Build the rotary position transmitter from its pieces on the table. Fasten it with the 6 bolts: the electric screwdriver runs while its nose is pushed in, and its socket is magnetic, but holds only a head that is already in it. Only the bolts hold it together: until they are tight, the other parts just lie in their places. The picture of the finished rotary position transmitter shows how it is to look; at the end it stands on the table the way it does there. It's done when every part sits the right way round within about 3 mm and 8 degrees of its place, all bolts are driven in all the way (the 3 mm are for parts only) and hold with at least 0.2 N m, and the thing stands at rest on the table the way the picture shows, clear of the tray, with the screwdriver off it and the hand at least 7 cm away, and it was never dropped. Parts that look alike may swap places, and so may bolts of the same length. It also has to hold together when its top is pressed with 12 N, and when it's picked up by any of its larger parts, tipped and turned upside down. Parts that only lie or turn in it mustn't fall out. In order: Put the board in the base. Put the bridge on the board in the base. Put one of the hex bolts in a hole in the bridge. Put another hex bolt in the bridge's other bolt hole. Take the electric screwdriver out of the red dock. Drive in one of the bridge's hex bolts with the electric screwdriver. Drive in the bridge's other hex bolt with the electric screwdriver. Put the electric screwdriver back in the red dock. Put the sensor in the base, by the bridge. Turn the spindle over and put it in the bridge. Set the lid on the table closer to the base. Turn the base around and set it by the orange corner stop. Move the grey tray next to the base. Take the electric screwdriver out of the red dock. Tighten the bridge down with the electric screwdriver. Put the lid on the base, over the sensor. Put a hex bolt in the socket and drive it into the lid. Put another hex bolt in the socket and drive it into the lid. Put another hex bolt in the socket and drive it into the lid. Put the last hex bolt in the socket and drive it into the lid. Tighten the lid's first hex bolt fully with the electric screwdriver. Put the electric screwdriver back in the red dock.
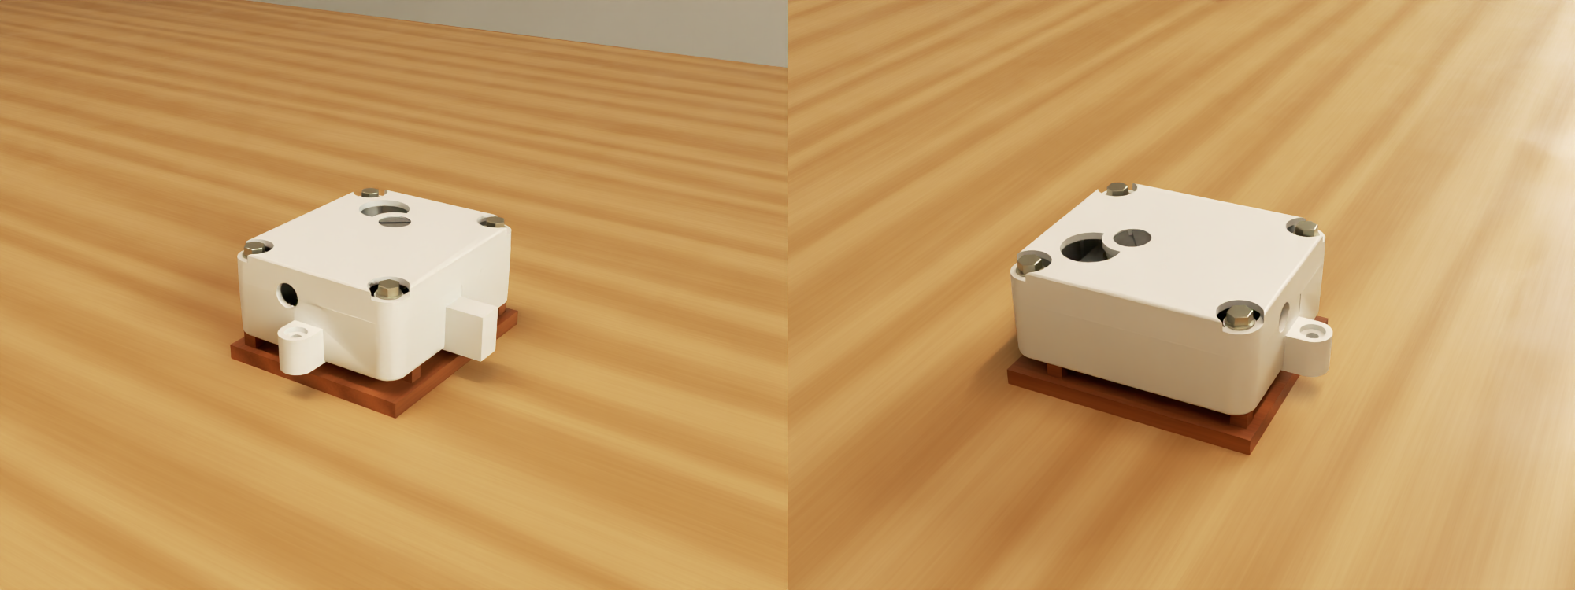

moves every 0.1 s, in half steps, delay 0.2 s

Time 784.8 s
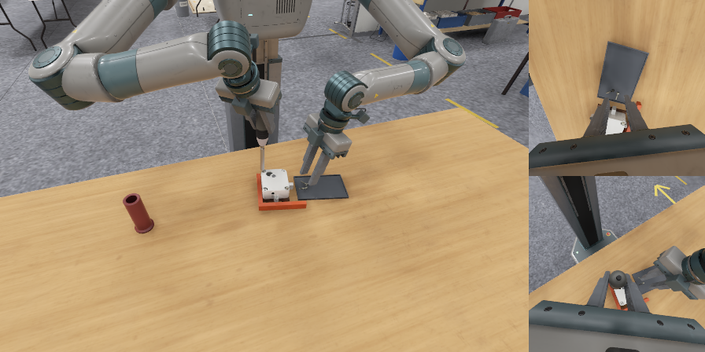C544 R497598399523587544589499454032e400556384 L528634388482598500537507407034e613567431

L498522500497526495500
hold
hold
hold
L500498502
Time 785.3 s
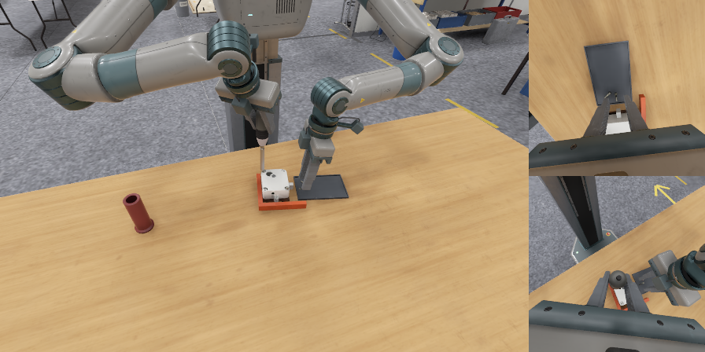C544 R497598399523587544589499454032e400556384 L526638387488599500506500400034e609565427

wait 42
L501492504498502500500
L501478506498506500500e504482493
L502468508498520499500
L503468514496540499500
L505478519494556499500
L505488523494566499500
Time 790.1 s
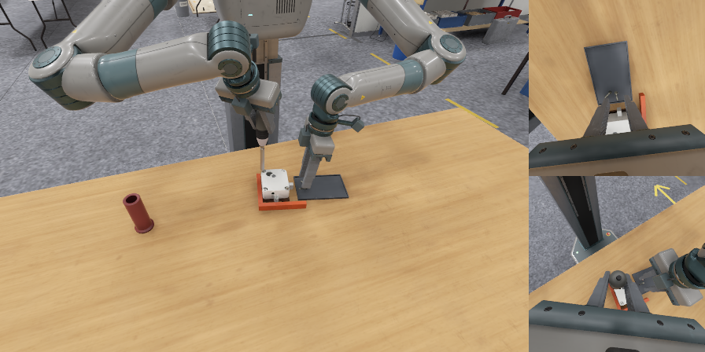C544 R497598399523587544589499454032e400556384 L526636388488599499504500400034e609563427

L504494526494570499500
L504498526494570499500
L504502526494570499500
L504508524494570499500
L505514519494560499500
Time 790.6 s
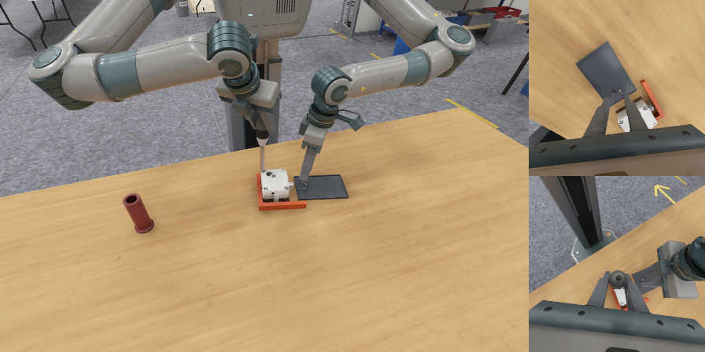C544 R497598399523587544589499454032e400556384 L527633392489599500458495410034e612558426

L504522516496544499500
L502522510498524500500
L499516506500512500500
hold
hold
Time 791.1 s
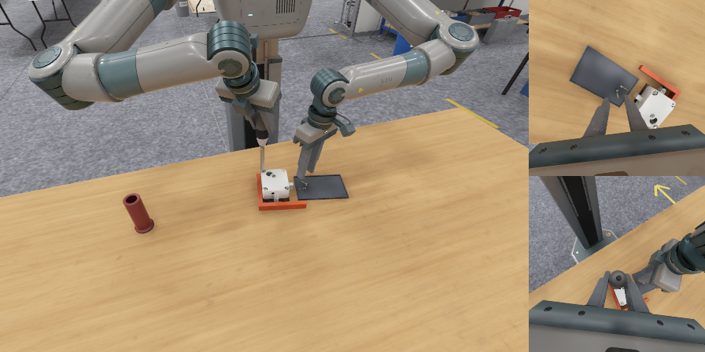C544 R497598399523587544589499454032e400556384 L527636395490599500427493432034e613557426

hold
hold
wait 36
L502498501500500500475
L502502501498498500500
L500504500496498499500
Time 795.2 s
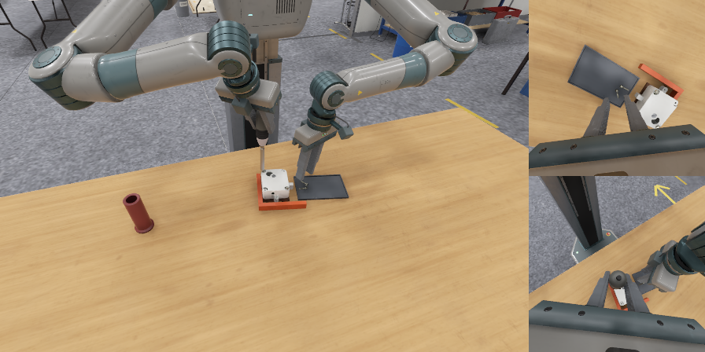C544 R497598399523587544589499454032e400556384 L527638396490599501425493434033e612558426

L500508500494498499500
L498508499492498500500
L500510498489496498500
L498512500489496498500
L498512500
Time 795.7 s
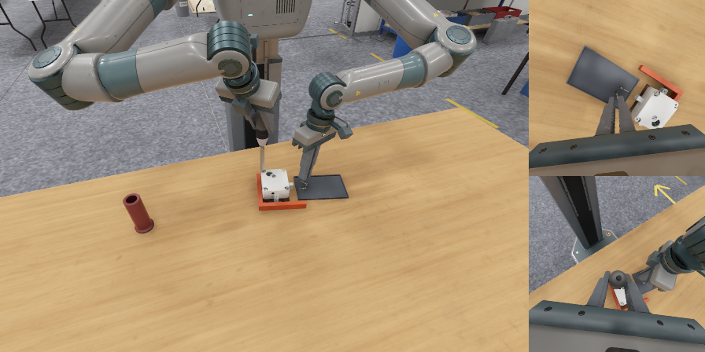C544 R497598399523587544589499454032e400556384 L527639395490599498426491434008e612559426

L500512502494498499500
L500510502
L500508502
L500506502
L500506502
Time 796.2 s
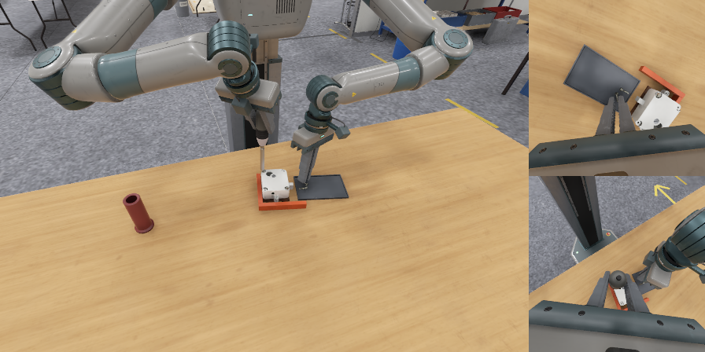C544 R497598399523587544589499454032e400556384 L527642395491599492427488433008e612561427

L500506502
L500504502
L500504502
L500504502
L500506502
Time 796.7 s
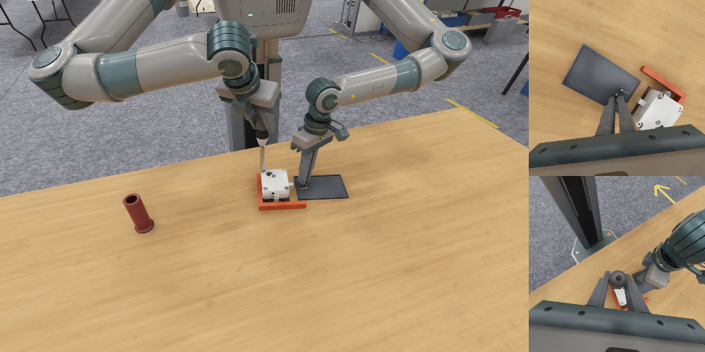C544 R497598399523587544589499454032e400556384 L527643395491599492427488433008e612562428

hold
L501504504
L501506504500500500491
hold
L500498502
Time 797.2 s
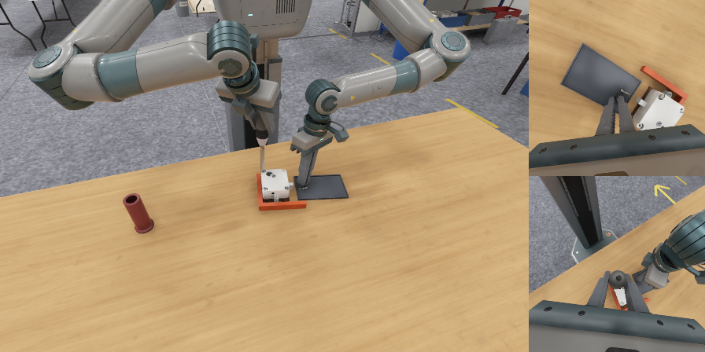C544 R497598399523587544589499454032e400556384 L527644395491599492427488433008e612562428

hold
hold
hold
hold
hold
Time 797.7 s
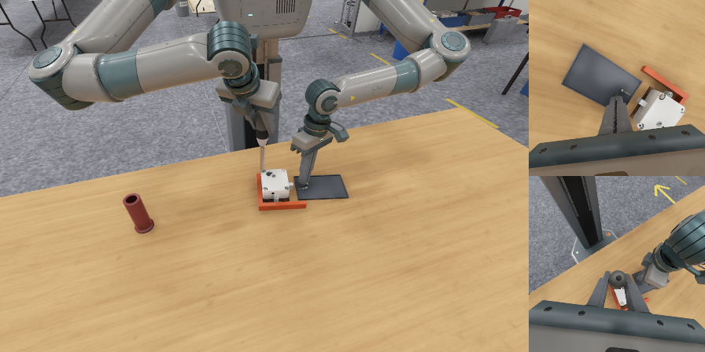C544 R497598399523587544589499454032e400556384 L527644395491599492427488433003e612562428

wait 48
L500490502
L502472501
L502450500494504501500
L500432492483514506500
L498430484469526509500
L498440476455538510500
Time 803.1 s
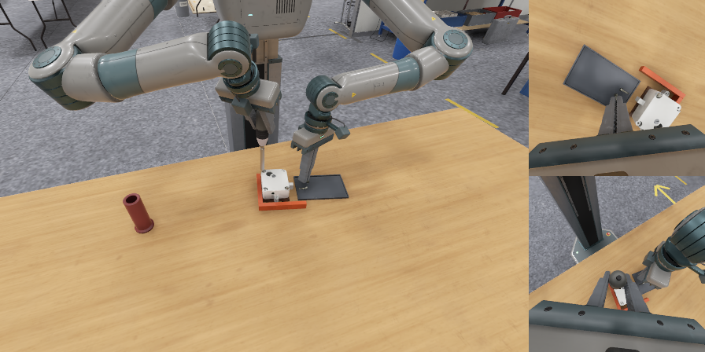C544 R497598399523587544589499454032e400556384 L527641395491599491427487433003e613560427

L498454472445546511500
L497462470438550508500
R502490501 L497466468434548507500
R506474499 L499470467431546504500
R514454491 L498470466430544500500
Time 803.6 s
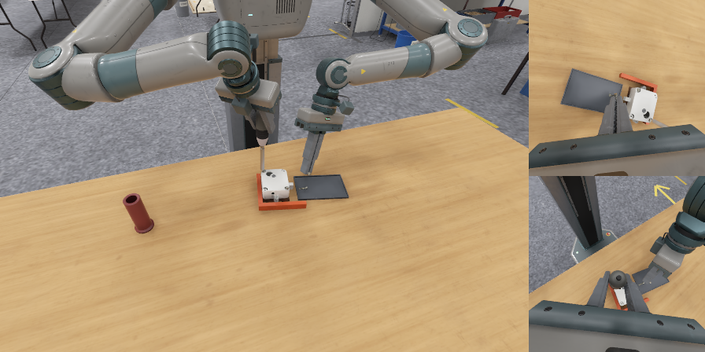C544 R497598399523587544589499454032e400556384 L527629389479591465414466462003e622556433

R530438479 L499472467429540494500
R545428465 L498472466426536493500
R562424449 L500474463425532489500
R574424440 L499474461425530487500
R581426434 L499474461425524485500
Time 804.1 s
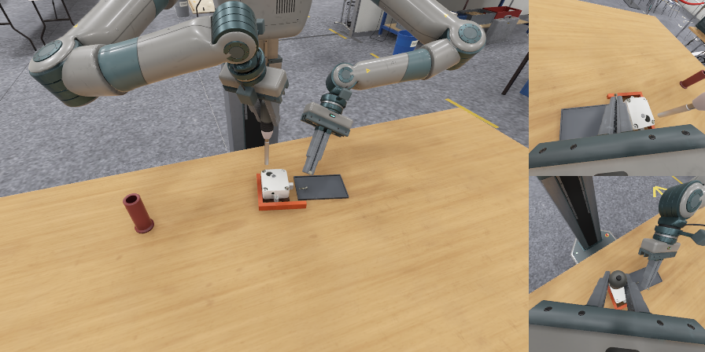C544 R501589396523587544589500454032e405552380 L526623382464566434409460510003e632563445

R581434432 L499478461425520485500
R577446435 L501482459427516484500
R570460440 L501490459437512484500
R565476446 L499504467454506488500
R553494455 L498512476473502492500
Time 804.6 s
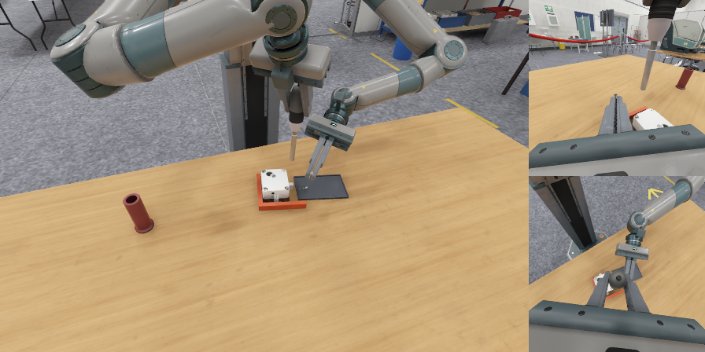C544 R518575382523587545589500454032e424543372 L526619373455529416411485543003e633576459

R538518469 L499512488487500497500
R523532482
R509538494
R500530500
R497518503500502500500
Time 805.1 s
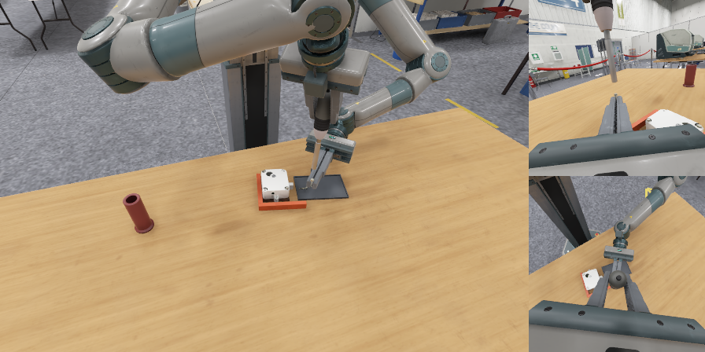C544 R528575373523587544589500454032e436541370 L526620368453513412412500547003e629584464

hold
hold
hold
hold
hold
hold
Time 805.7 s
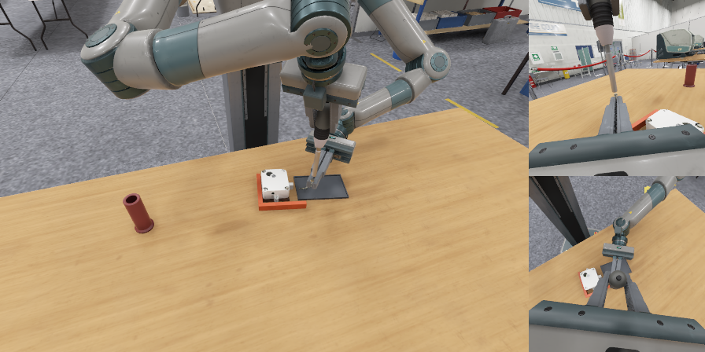C544 R529580372523587544588500453032e435543370 L526620368454513412412500547003e629584464

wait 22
R498498500
R495500495
R494504493
R492506492
R495506495 L499496502
R498506499
R500504500
R500504502
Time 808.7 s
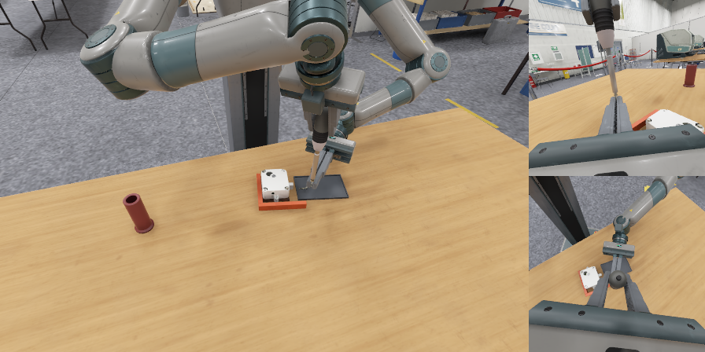C544 R528581371523587544588500453032e435543371 L526620368453513412412500547003e629584464

R500506502
R499508502
R499508502
R499508502
R499508502
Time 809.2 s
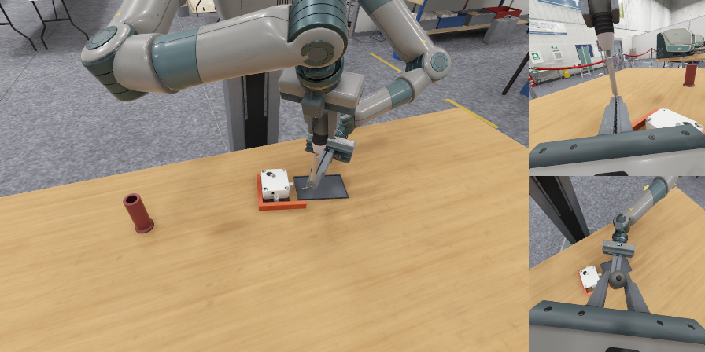C544 R528582371523587544588500453032e435544371 L526621368454514412412500547003e629584464

R499510502
hold
hold
R499506502
hold
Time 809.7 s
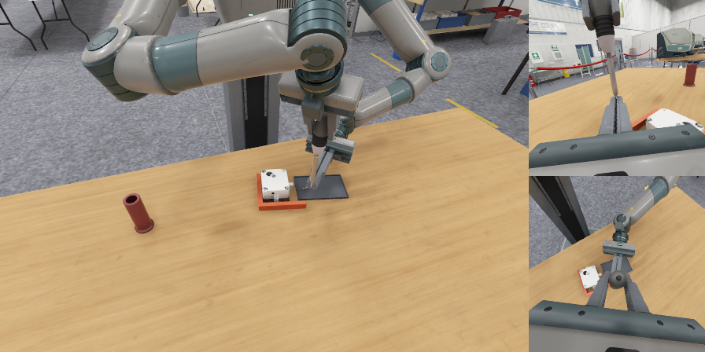C544 R528583371523586545588500453032e435545371 L526621368454514413412500547003e629584463

hold
hold
hold
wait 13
R501498504 L499496502498500500521
R500490502 Le499496494
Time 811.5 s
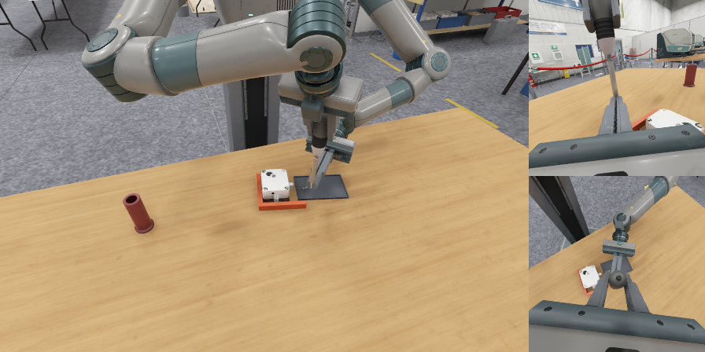C544 R528584371523587544588500453032e435545371 L526620368454514412412500547003e629584463

R500486502
L500500502
L505500511
L515496527
L523496546503504495540
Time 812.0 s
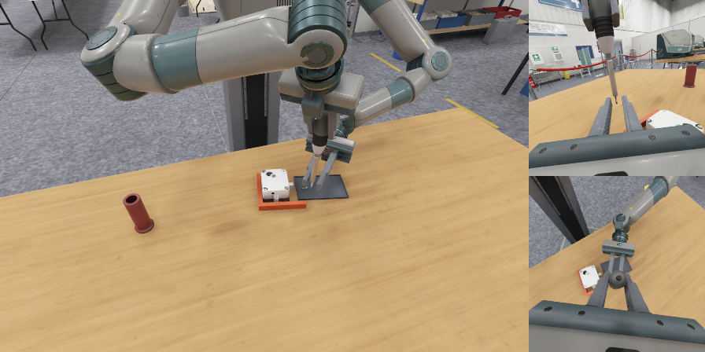C544 R528582370523587544588500453032e435544371 L526620367454513412412500547024e629584463

L533498562509510486540
L533502560517518476540
L528506549523528466540
R499494502 L518510535527536459537
R494482508 L515514529527544459500
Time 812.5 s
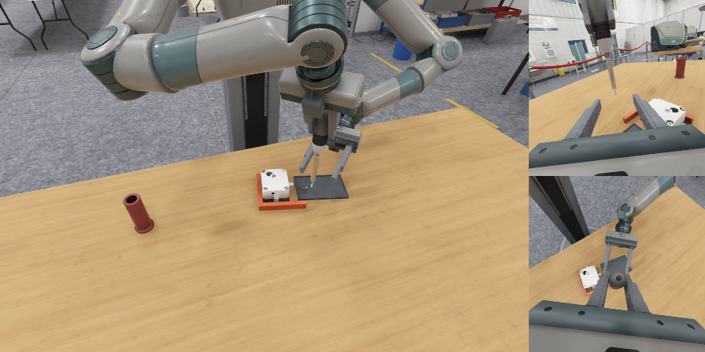C544 R528582371523587544588500453032e435544371 L531620377450522416415505552090e636577467

R489470513500500498500 L515518529530548460500
R478462530499500494500 L519522528528554463500
R468464549496500491500 L521522528529560465500
R457476563495500487500 L521524528528564469500
R448488570494500485500 L522524526527568475500
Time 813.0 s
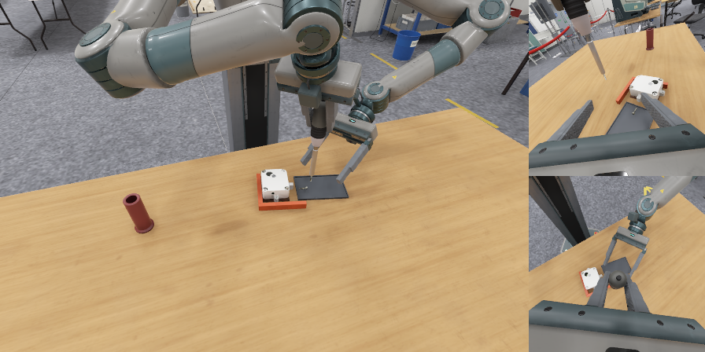C544 R526578373525587543588498453032e433543371 L535624384437552443440513579112e644548453

R447500572494498485500 L522528524525568482500
R450508575494498485500 L521530520522566489500
R452512575492498483500 L518532516517552492500
R452518575492500483500 L513530513512536497500
R452522575492500483500 L507522511506520499500
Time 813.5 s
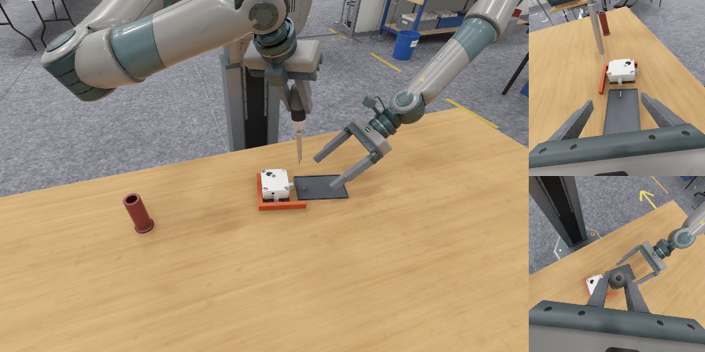C544 R516577388534586539588486454032e416546375 L539630388428567486484504599112e637525437

R451528573492500485500 L502512508504508499500
R457536563495498489500
R466544549496498491500
R479550532
R490552519
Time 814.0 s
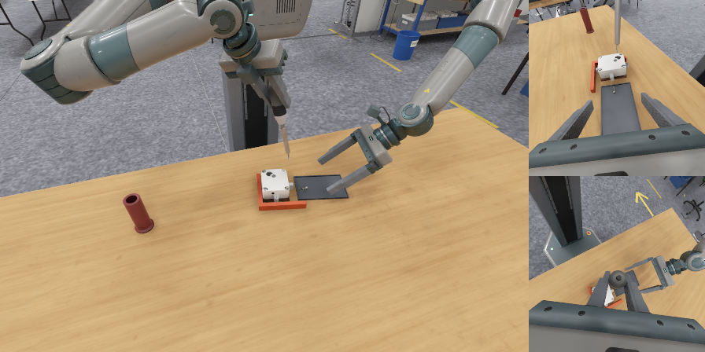C544 R507582401543584534585474455032e398552383 L540634390427569498497500600112e633527433

R496546509
R499538504
R499524502 L500498502
hold
hold
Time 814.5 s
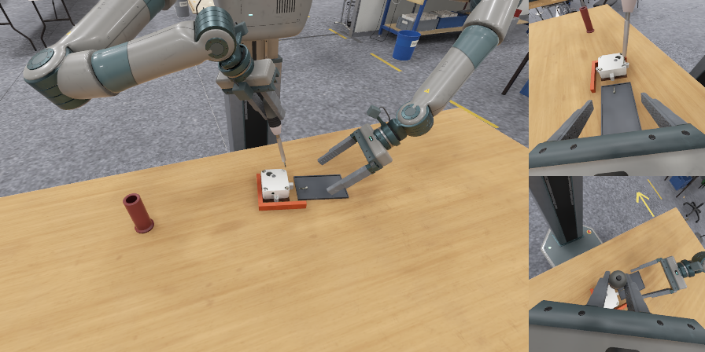C544 R505594405545583533585472456032e393558389 L540634390427569498496500600112e633527433

hold
hold
hold
hold
hold
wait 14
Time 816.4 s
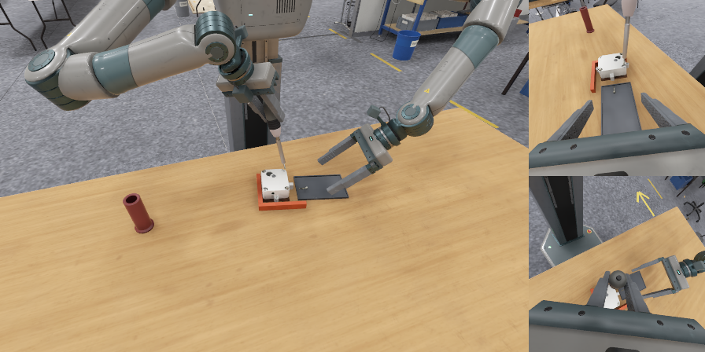C544 R505595405545583533585472456032e392559389 L540634390427569498496500600112e633527433

hold
hold
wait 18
L499504502
L492518502
L486530501500500498500
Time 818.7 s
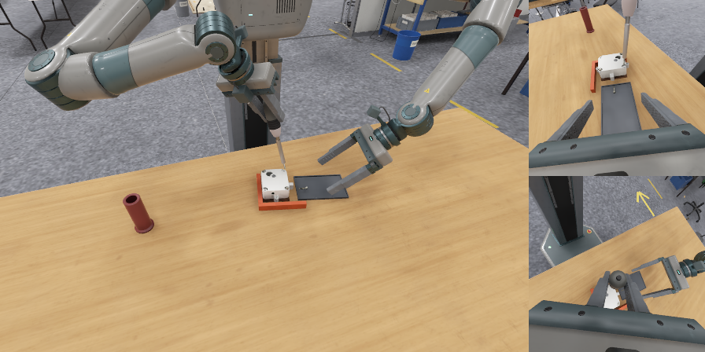C544 R505595405545583533585472456032e392559389 L540634390427569498496500600112e633527433

L486538501e480528484
L490536500
L494532501
L499522502
L500512502
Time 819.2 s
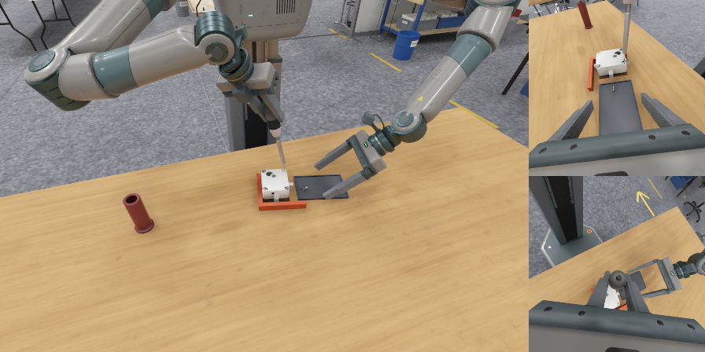C544 R505595405545583533585472456032e393560389 L538639390428569498496500600112e630531431

hold
hold
L499500502498500500460
L499498502498500500460
L500498502500500500460
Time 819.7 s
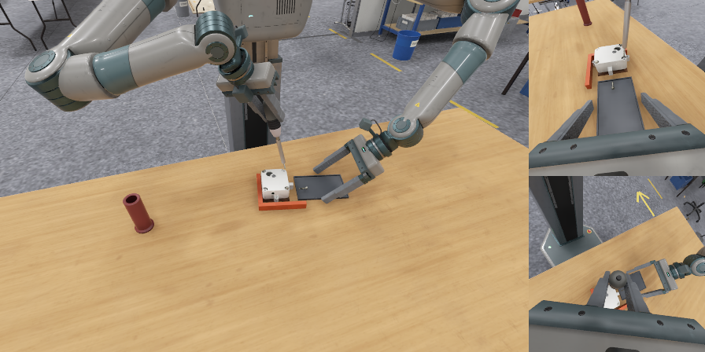C544 R505595405545583533585472456032e393560389 L538643390428569498496500600112e629533431

L500498502500500500490
L500498502500500500490
L500498502500500500490
hold
hold
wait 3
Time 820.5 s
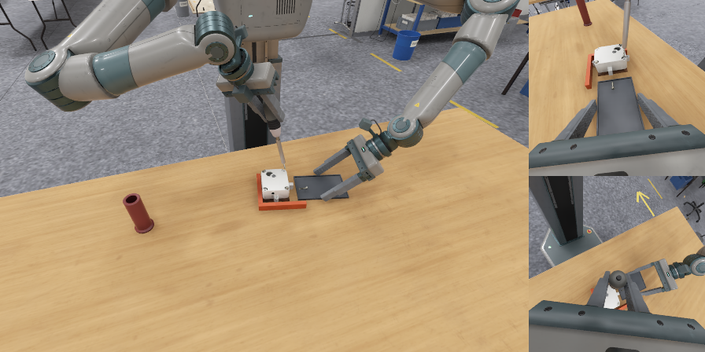C544 R505595405545583533585472456032e393560389 L538643390428569497496500600096e629534431

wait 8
L496498501
L485500499
L473500498
L465500498
L463498498
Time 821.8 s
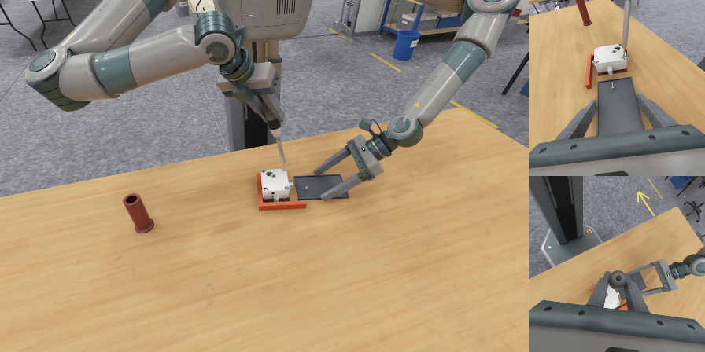C544 R505595405545583533585472456032e393560389 L538643390428569497496500600096e629534431

L467498499
hold
hold
hold
hold
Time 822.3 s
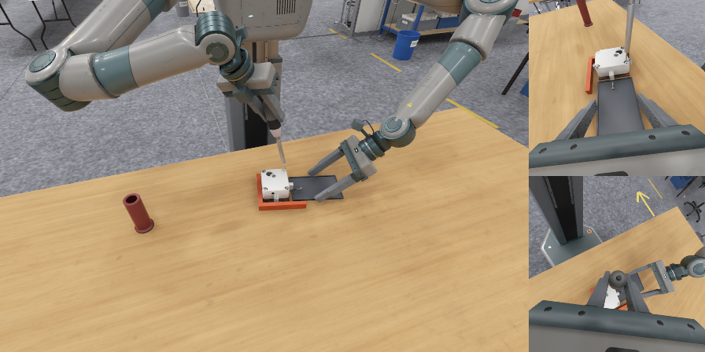C544 R505595405545583533585472456032e393560389 L533643389428570496495501600096e627534428

hold
hold
hold
L494498501
L490498502
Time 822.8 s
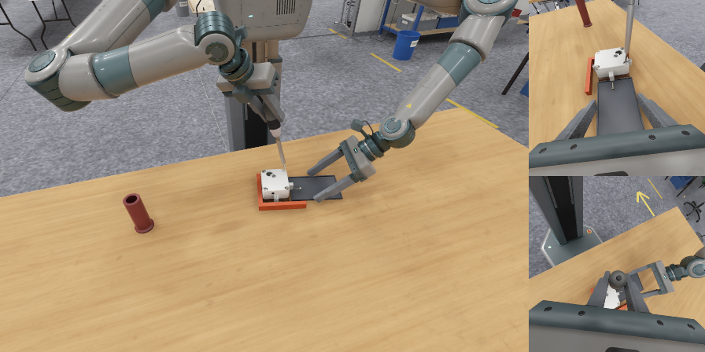C544 R505595405545583533585472456032e393560389 L533643389428570497496500600096e626534428

L488498503
L486498503
L488498501
L488498503
L488498501
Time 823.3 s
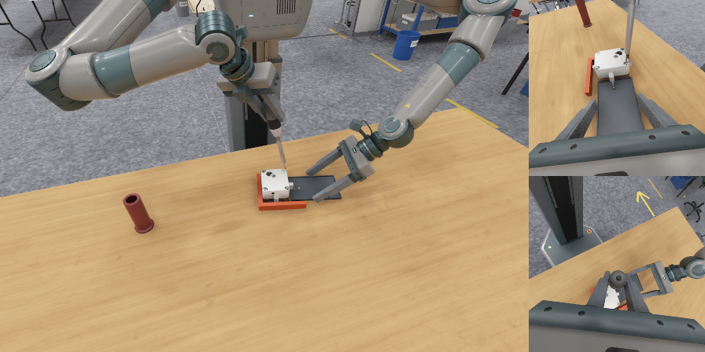C544 R505595405545583533585472456032e393560389 L532643389428570497496500600096e625534427

L488498503
L488498501
hold
L486498501
hold
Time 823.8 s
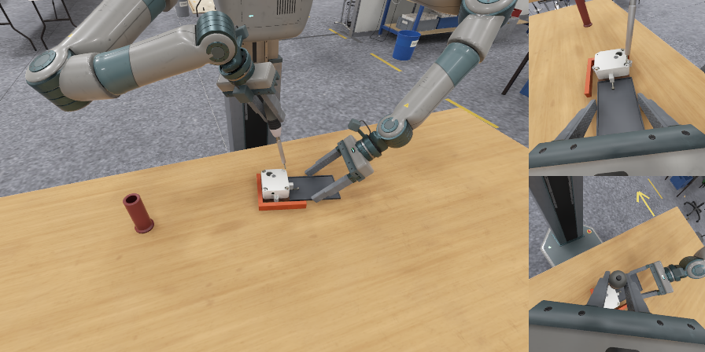C544 R505595405545583533585472456032e393560389 L531643389429570497496500600096e625534427

hold
L484498502
hold
hold
hold
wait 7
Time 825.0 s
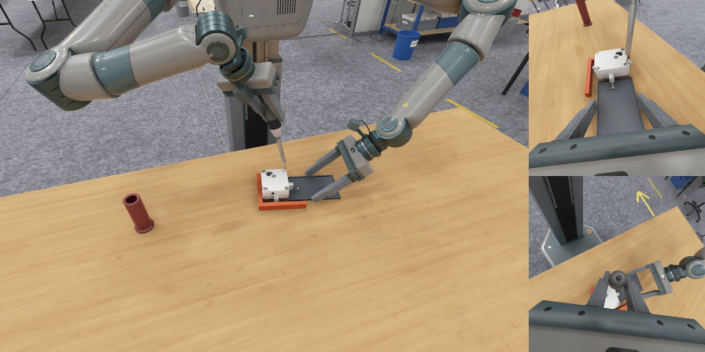C544 R505595405545583533585472456032e393560389 L531643389429570497496500600096e624533426

Le528566539
hold
hold
hold
hold
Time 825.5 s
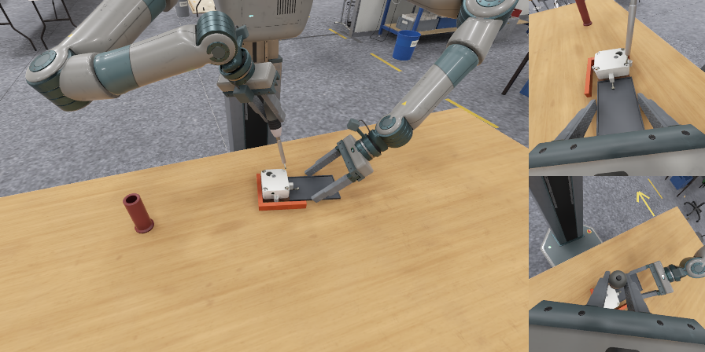C544 R505595405545583533585472456032e393560389 L531643389429571497496500600096e627536429

hold
L482498502
hold
hold
hold
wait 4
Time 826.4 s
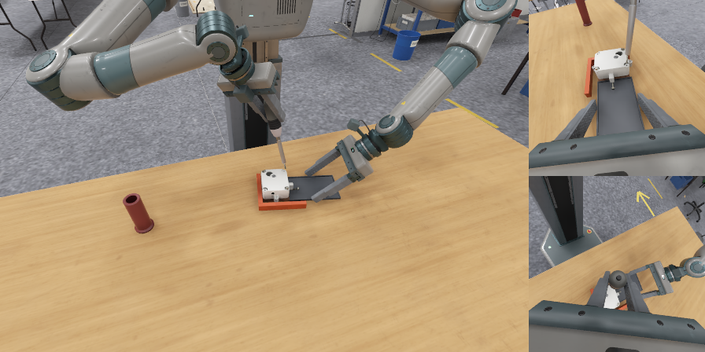C544 R505595405545583533585472456032e393560389 L531643389429571497496500600096e628539431

hold
hold
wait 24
R496500501
R494502501
R494504499
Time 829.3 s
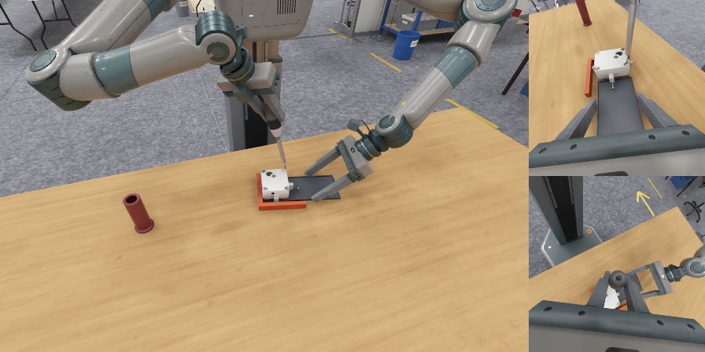C544 R505595405545583533585472456032e393560389 L531643389429570497496500600096e628539431

R492506500500502498500
R494506499
R494506499
R496504501
R496504501
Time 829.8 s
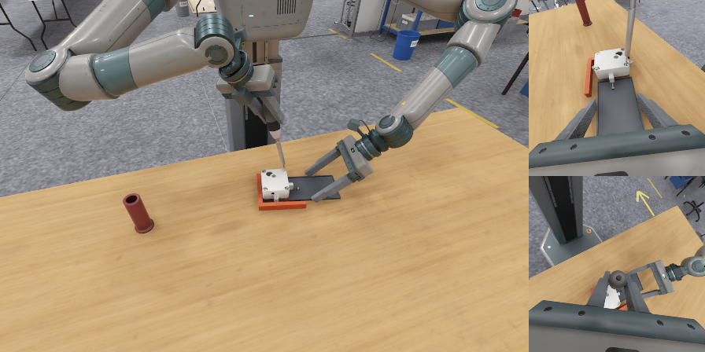C544 R504596405545583533585472455032e391560390 L531643389429570497496500600096e628539431

R497502503
R497502503
R495500503
R492500502
R492500502
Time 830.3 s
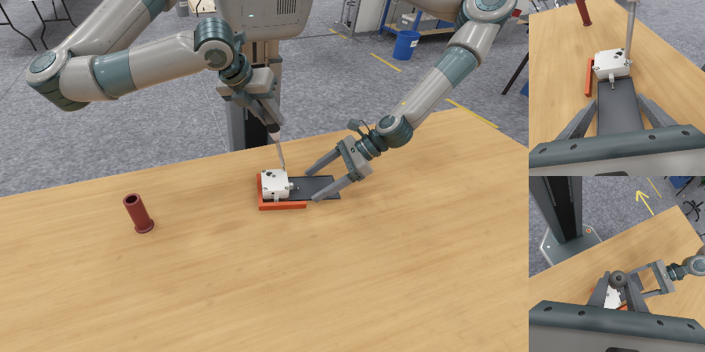C544 R504597405545583533585471455032e391561391 L531643389429570497496500600096e628539431

R492500502
R493498504500500502500
R493498504
R500496500503500505500
R507492496507500511500
